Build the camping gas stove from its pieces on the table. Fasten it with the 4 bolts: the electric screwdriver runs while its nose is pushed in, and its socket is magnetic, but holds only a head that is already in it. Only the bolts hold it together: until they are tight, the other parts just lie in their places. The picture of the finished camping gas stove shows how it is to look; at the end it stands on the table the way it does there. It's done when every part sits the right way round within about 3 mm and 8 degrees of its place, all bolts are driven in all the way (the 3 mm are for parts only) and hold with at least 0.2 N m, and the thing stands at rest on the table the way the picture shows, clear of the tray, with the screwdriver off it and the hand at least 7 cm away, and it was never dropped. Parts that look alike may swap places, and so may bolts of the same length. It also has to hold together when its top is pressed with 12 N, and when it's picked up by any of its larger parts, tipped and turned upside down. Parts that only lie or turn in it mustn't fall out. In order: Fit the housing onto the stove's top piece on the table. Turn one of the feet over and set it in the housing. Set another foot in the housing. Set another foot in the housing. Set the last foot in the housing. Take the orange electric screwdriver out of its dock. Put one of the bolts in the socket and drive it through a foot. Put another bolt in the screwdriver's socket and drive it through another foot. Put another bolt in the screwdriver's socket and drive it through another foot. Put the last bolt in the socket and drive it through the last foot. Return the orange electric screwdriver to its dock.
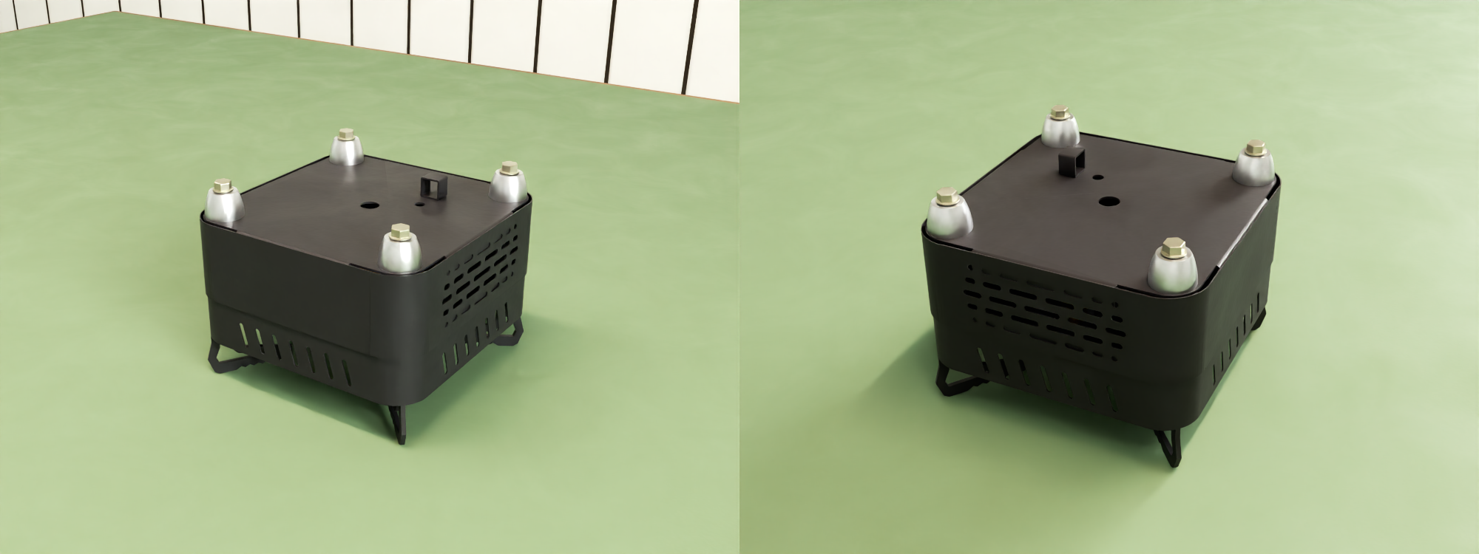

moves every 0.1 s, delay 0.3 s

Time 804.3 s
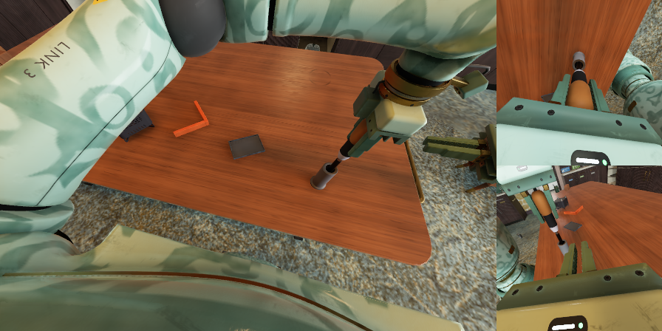C560 R598570308416528545547498588010e636545212 L557573305499600500473499404034e485517311 E514560

L500517499
L500511500
L500505500
hold
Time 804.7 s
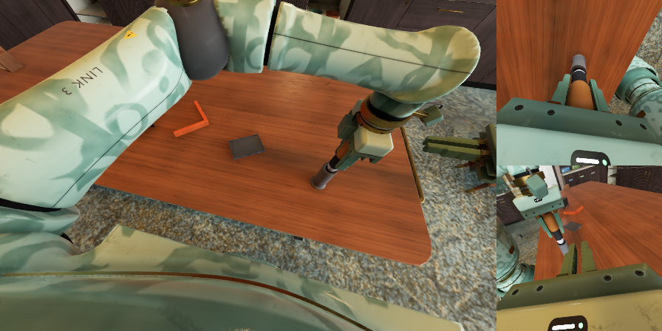C560 R598570308416529545547498588010e636545212 L557584305499600500473500404034e485524312 E514560

hold
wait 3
L500500499499500499522
hold
L500500499
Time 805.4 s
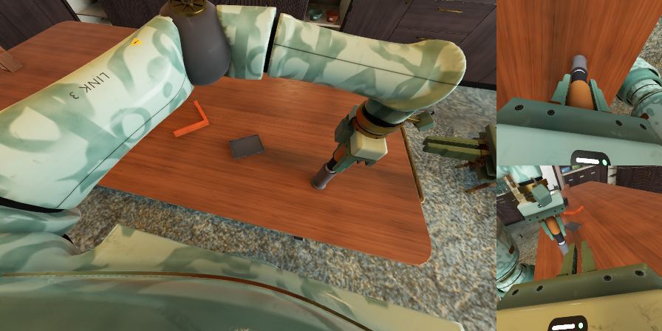C560 R598570308416528545547498588010e636545212 L557586305498600500473500404034e485525312 E514560

hold
L500499500
L500492500
L500483500
L499468500
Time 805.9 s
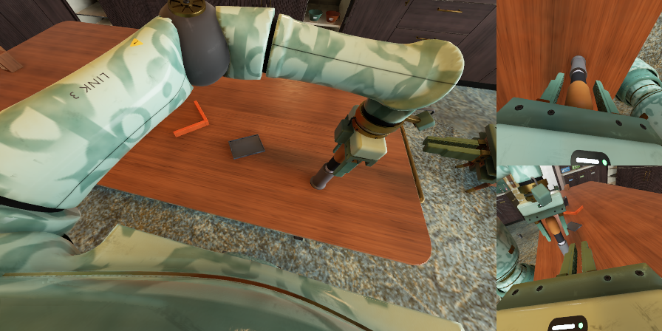C560 R598570308416528545547498588010e636545212 L557586305499600499473499404056e485525313 E514560

L499457500
L499452500
L500454500
L500463500
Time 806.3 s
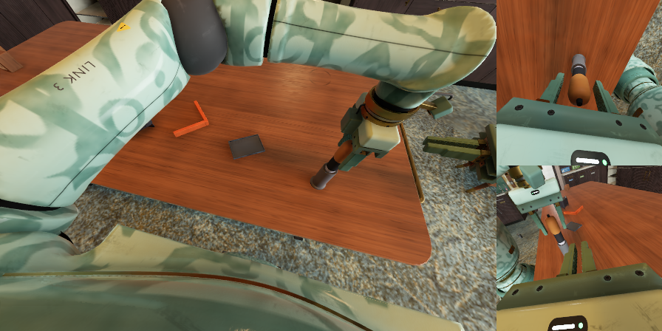C560 R598570308416528545547498588010e636545212 L557576305499600499473499404056e484521312 E514560

L500474499
L500486499
hold
hold
